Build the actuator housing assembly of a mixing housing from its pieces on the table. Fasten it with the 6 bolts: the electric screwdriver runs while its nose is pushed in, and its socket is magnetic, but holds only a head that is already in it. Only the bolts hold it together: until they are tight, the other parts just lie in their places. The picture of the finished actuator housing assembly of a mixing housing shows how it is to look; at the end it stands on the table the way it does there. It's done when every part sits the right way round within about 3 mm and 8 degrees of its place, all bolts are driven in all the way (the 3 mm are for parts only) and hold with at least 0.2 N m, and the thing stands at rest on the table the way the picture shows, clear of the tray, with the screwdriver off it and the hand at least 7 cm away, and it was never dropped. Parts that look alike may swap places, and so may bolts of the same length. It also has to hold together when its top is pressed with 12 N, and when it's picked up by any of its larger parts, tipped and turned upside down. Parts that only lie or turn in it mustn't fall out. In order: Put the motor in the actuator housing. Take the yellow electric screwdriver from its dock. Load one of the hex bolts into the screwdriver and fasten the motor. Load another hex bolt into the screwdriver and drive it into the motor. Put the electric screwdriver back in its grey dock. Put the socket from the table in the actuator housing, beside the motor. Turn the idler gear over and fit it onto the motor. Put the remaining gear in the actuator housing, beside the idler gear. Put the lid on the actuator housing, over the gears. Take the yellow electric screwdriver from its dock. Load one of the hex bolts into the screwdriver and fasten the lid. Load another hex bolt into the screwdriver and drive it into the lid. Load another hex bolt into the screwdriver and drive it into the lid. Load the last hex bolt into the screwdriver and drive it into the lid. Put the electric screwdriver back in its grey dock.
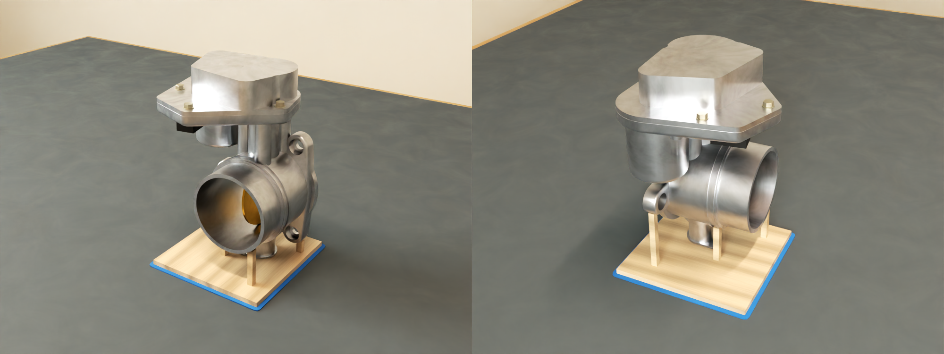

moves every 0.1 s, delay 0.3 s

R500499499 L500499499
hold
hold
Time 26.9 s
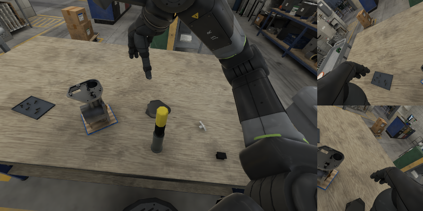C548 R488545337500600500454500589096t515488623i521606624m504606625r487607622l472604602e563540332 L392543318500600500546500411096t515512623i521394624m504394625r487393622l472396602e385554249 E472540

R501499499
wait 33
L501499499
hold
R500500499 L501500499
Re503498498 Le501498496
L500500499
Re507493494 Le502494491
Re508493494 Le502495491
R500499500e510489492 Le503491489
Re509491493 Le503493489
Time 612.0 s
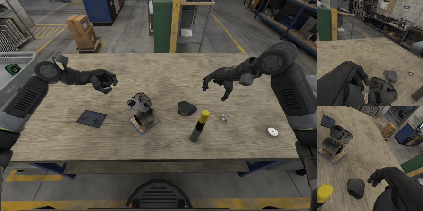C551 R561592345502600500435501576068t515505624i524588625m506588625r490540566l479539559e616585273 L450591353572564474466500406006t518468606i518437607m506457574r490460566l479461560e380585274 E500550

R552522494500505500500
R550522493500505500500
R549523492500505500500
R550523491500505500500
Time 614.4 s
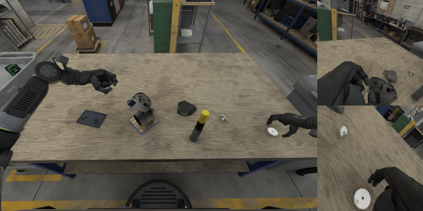C551 R655646334499600500460500592068t515505624i524588625m506588625r490540566l479539559e622588253 L450591353572564474466500406006t518468606i518437607m506457574r490460566l479461560e380585274 E500550

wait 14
R499503500500501499500
R499510499
R499514499
R499514500
R499509501
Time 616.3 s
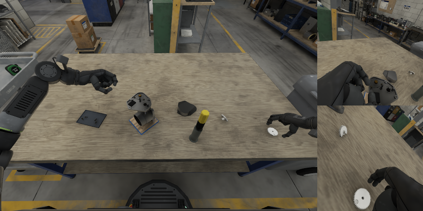C551 R655647334500600500461500592068t515505624i524588625m506588625r490540566l479539559e621589253 L450591353572564474466500406006t518468606i518437607m506457574r490460566l479461560e380585274 E500550

hold
hold
Rt500502500i500498500m500499500
Rt500506500i500494500m500495500
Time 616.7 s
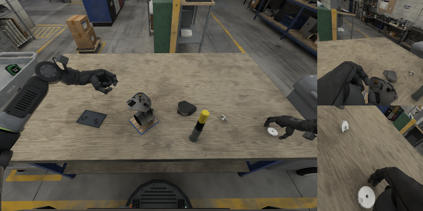C551 R655652334500600500461500592068t515505624i524588625m506588625r490540566l479539559e620590255 L450591353572564474466500406006t518468606i518437607m506457574r490460566l479461560e379585274 E500550

hold
Rt500505500i500494500m500495500
Rt500504500i500495500m500495500
Rt500504500i500495500m500495500
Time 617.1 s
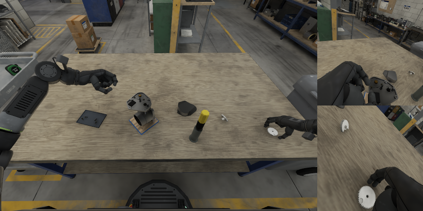C551 R655652334500600500461501592061t515509624i524584625m506585625r490540566l479539559e620590255 L450591353572564474466500406006t518468606i518437607m506457574r490460566l479461560e380585274 E500550

Rt500504500i500495500m500495500
Rt500504500i500495500m500495500
Rt500504500i500495500m500495500
Rt500499500i500501500m500495500
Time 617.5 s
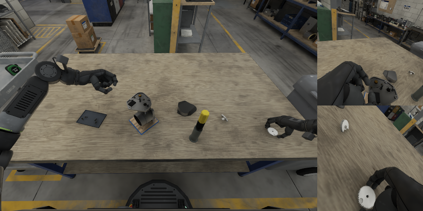C551 R655652334500600500461501592050t515514624i524578625m506579625r490540566l479539559e620590255 L450591353572564474466500406006t518468606i518437607m506457574r490460566l479461560e380585274 E500550

Rt501504500i500499500m500499500
Rt501510499i500496500m500498499r500500498l500500498
Rt501516498i499493499m500495498r500500497
Ri499493499m500494498r500500497l501500497
Rt501516497i499491498m500492498r500500497
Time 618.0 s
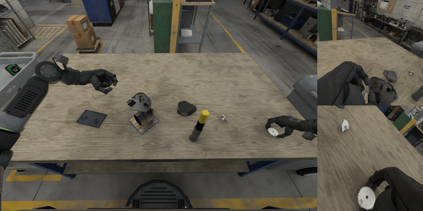C551 R655652334500600500461501592046t515514625i524576625m506575626r490540566l479539559e620590255 L450591353572564474466500406006t518468606i518437607m506457574r490460566l479461560e380585274 E500550

Rr500500497l501501497
Ri499492499r500500497
Rr500500497l500500498
Rr500501497l500500498
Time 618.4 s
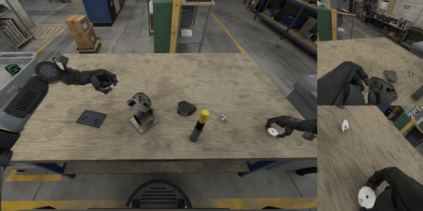C551 R655652334500600500461501592044t515516624i524575625m506575625r490540562l479539556e620590255 L450591353572564474466500406006t518468606i518437607m506457574r490460566l479461560e380585274 E500550

Rl500500498
Rl500501498
Rr499501499
Rr499501499l500501499
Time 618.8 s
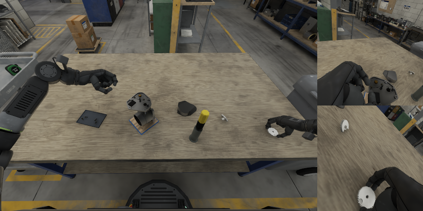C551 R655652334501600500461501592044t515516624i524575626m506575625r490541558l479540553e620590255 L450591353572564474466500406006t518468606i518437607m506457574r490460566l479461560e380585274 E500550

Rl500501499 Lt500501501i500499503
Rr500501499 Lt500508509i498490511
Rt500515498 Lt501520516i497475517
Lt501534515i498466512
Lt499531508i500473504
Lt498522501
